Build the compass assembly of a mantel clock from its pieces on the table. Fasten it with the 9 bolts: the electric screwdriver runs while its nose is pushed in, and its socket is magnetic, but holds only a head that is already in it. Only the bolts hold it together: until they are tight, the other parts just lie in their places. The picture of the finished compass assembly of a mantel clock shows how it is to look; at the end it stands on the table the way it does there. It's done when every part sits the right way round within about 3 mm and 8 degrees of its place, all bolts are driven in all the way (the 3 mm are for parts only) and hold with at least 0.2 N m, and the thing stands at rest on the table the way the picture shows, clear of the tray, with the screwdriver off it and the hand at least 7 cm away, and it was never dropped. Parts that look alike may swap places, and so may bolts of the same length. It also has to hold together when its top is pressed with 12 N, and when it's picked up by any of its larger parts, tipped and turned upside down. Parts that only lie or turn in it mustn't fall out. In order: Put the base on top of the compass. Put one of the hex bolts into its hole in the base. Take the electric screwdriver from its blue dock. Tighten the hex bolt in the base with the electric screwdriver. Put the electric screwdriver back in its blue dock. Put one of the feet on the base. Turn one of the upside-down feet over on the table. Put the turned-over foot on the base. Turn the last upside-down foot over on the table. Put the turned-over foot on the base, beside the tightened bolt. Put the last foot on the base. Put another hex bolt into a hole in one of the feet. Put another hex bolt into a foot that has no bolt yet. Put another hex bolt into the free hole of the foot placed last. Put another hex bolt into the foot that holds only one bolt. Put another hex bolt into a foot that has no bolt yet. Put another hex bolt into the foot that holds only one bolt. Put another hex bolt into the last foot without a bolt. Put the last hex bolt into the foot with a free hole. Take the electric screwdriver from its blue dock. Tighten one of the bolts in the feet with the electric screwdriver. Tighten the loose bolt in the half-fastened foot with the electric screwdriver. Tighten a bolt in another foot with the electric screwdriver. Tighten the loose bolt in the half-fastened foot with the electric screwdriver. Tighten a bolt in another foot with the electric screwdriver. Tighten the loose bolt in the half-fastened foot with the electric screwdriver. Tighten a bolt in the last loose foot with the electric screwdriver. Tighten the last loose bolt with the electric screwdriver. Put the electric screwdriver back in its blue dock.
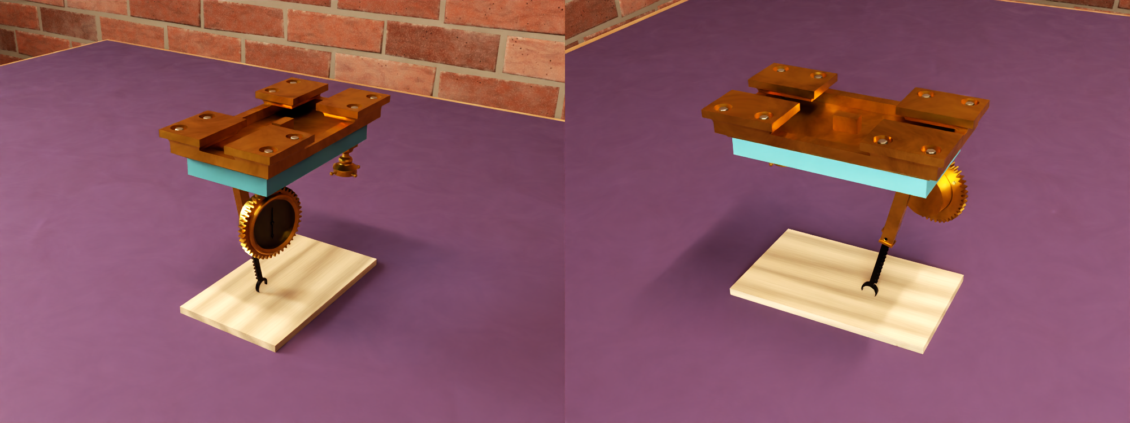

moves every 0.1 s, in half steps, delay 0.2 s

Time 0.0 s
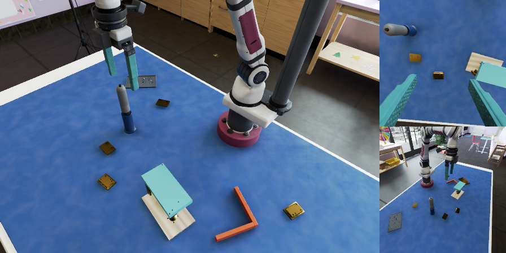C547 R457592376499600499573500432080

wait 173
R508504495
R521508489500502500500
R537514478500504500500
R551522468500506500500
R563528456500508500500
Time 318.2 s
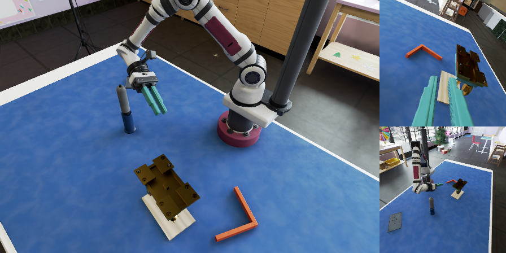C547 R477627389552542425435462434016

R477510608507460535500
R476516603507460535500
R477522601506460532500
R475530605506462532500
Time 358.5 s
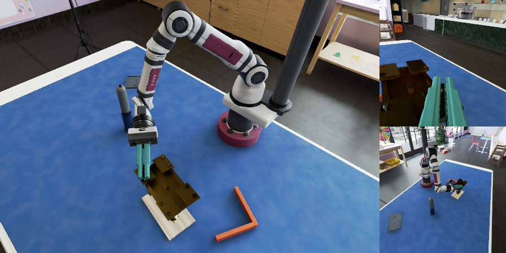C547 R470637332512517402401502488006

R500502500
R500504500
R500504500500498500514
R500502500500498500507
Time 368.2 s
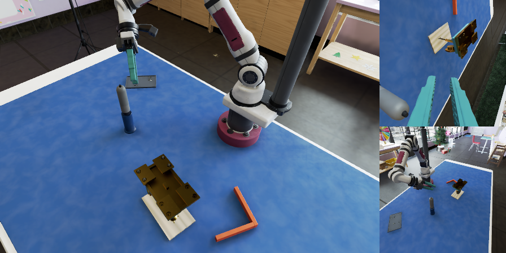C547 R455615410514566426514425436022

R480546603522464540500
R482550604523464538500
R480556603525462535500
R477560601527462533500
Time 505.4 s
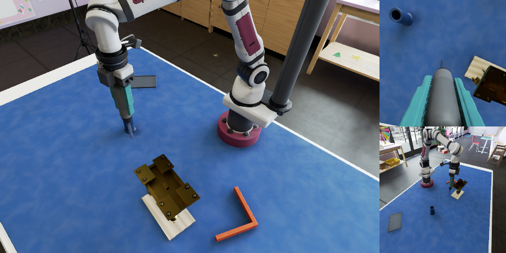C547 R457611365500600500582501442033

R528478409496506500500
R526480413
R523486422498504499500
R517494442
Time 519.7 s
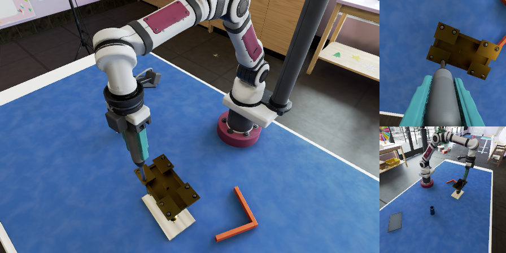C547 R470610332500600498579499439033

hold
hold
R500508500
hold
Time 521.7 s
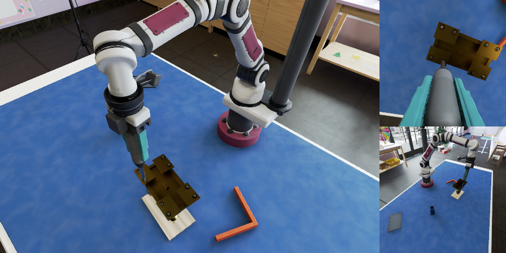C547 R470611332500600498579499439033

R500508500
hold
hold
hold
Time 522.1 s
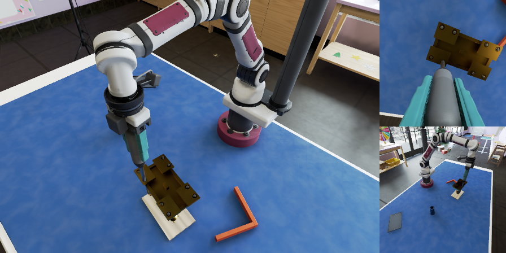C547 R470611332500600498579499439033

R500508500
hold
hold
R500508500
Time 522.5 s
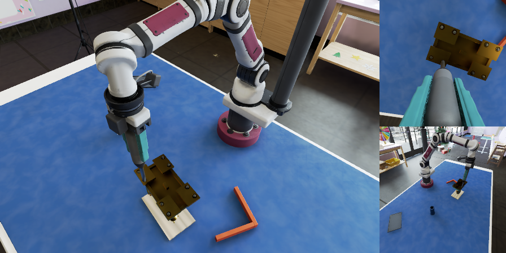C547 R470612332500600498579499439033

hold
R500508500
hold
R500508500
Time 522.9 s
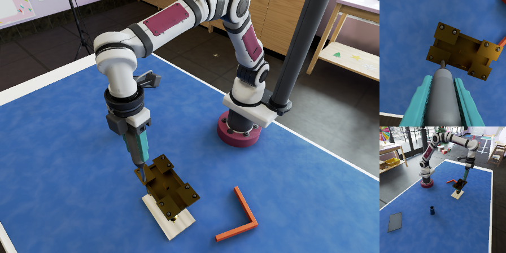C547 R470612332500600498579499439033

hold
R500508500
hold
hold
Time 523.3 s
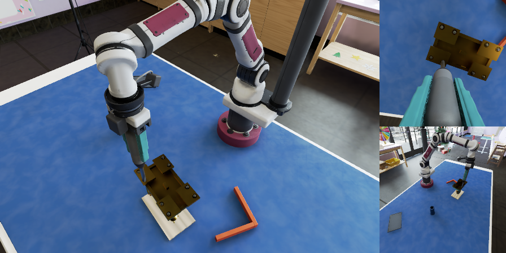C547 R470612332500600498579499439033

R500508500500502500500
hold
R500510500
hold
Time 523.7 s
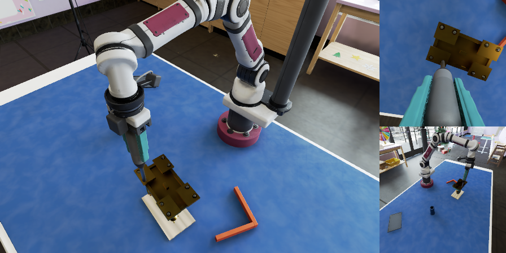C547 R470612332500600498579499439033

hold
R500508500
hold
hold
hold
R500510500
hold
R500508500
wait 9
R500506500
R500502500
R500494500
R502486501
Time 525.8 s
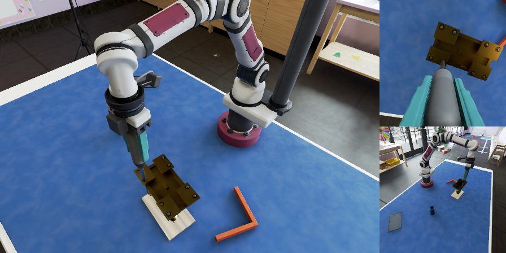C547 R470612332500600498579499439033

R507482507
R517474515
R534478528
R551484539
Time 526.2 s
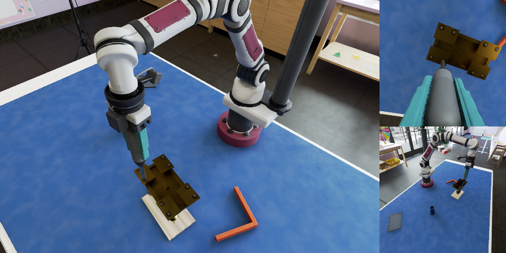C547 R471609333500600498579499439033

R560494544
R558500543
R542502531
R524502518
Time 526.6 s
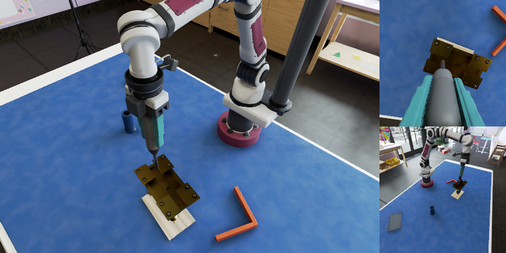C547 R481607341499600498579499439033

R512500507
hold
hold
hold
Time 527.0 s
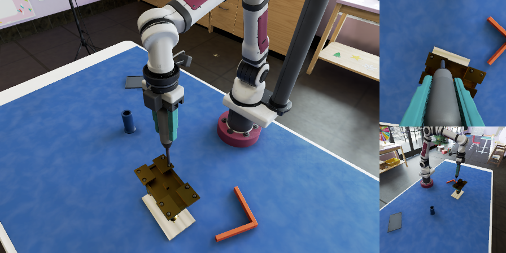C547 R486608344500600498579499439033

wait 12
R500500500
R500504500
R500508500
R500510500
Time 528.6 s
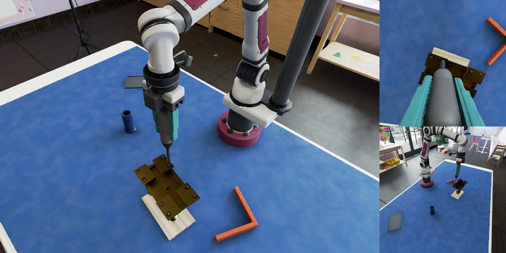C547 R486608344500600498579499439033

R498510499
R498510499
R500510500
hold
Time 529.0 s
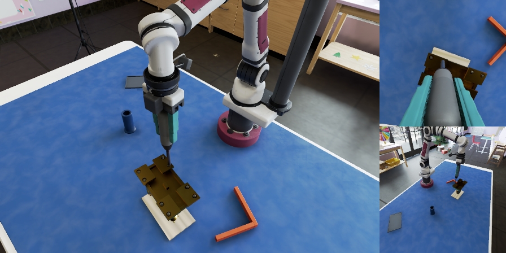C547 R486610344500600498579499438033

hold
hold
R502506501
R502508501
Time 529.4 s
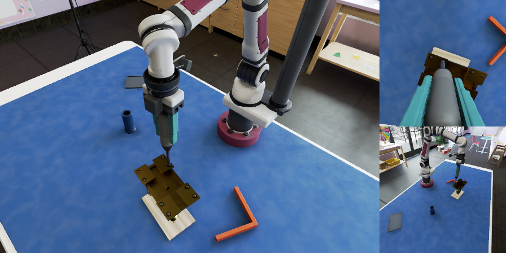C547 R486610344500600498579499438033

hold
R500506500
hold
R500508500
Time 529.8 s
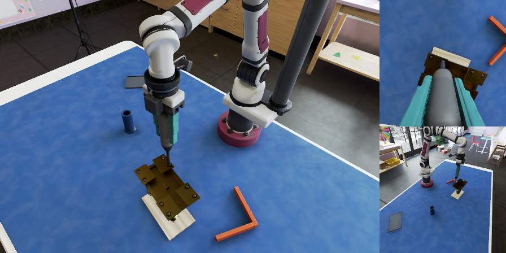C547 R486610344500600498579499438033

hold
hold
hold
R502508501
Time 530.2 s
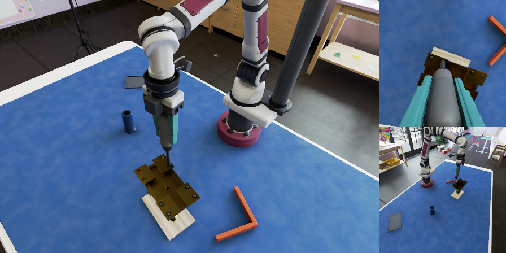C547 R486611344500600498579499438033

hold
hold
hold
R500508500
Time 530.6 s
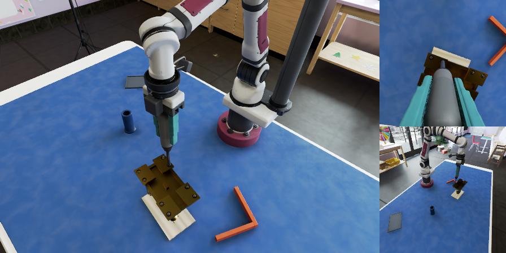C547 R486611344500600498579499438033

hold
hold
hold
hold
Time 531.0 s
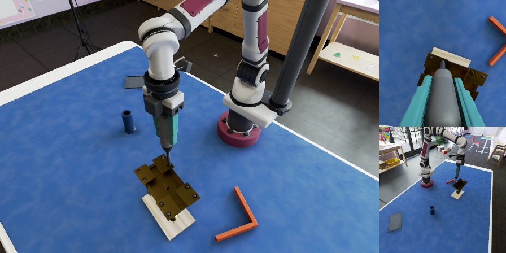C547 R486611344500600498579499438033

R502508501
hold
hold
hold
